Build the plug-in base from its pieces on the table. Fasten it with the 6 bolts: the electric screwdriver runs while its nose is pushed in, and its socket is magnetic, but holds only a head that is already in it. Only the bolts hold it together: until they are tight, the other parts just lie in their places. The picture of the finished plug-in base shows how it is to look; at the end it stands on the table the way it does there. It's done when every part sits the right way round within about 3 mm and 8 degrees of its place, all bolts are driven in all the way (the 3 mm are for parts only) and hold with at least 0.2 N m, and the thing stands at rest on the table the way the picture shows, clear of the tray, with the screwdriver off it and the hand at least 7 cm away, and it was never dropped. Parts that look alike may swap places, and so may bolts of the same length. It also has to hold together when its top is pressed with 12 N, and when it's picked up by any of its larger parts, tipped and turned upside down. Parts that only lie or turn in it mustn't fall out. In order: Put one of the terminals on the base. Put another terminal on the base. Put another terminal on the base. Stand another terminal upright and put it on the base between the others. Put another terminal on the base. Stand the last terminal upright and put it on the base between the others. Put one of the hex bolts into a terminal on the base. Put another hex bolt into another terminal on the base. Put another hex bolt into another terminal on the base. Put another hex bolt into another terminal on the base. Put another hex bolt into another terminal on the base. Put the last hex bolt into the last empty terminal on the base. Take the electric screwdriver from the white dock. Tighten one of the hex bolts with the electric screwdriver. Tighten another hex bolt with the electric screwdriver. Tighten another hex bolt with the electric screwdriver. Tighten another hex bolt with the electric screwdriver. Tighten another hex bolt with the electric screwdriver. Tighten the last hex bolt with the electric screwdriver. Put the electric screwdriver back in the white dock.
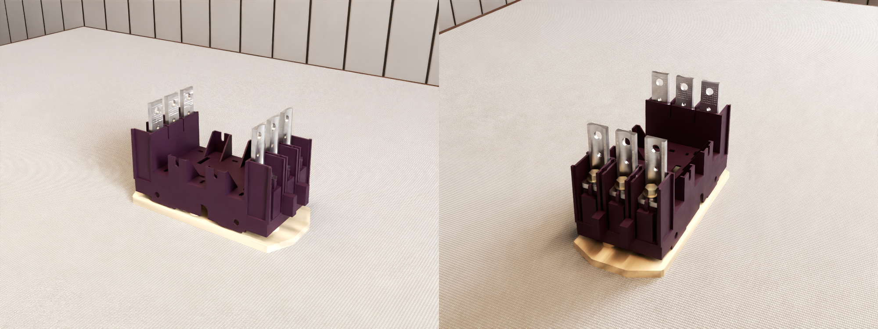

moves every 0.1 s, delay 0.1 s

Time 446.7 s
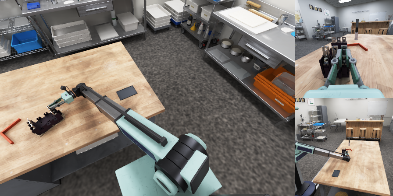C554 R337701376433493426426499567009e391696402

hold
hold
hold
hold
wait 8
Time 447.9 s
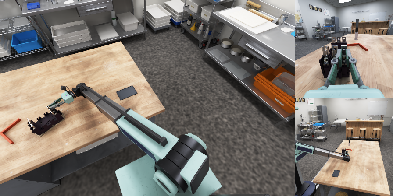C554 R337701376433493426426499567009e391696402

hold
hold
hold
hold
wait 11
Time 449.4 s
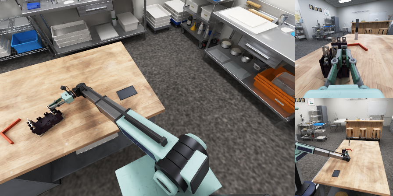C554 R337701376433492426426499567009e391696402

hold
hold
hold
R500500500500500500514
R500500500500500500510
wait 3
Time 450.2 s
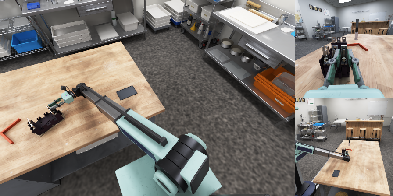C554 R337701376433492426426499567020e391696402

hold
hold
R501499501
R502497502
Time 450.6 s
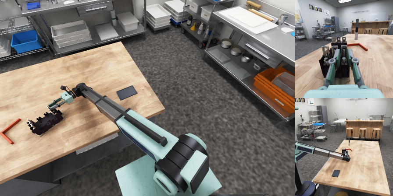C554 R337700376433492426426499567020e392696402

R503493503
R502489503
R501485502501499499500
R498482499503497498507
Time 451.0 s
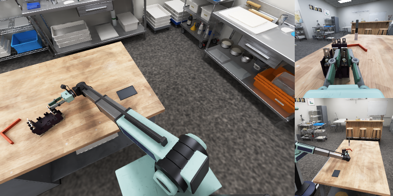C554 R338698377433493426426499567020e392694403

R494480496505494496500
R490481493507491494520
R485483491510489492500
R482485490512486492509
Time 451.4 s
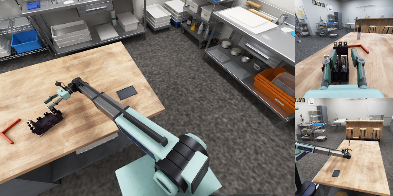C554 R335691376439501421421499561039e389685404

R480488488514485491500
R480490487514484492500
R481491487514485492504
R484492489512487494500
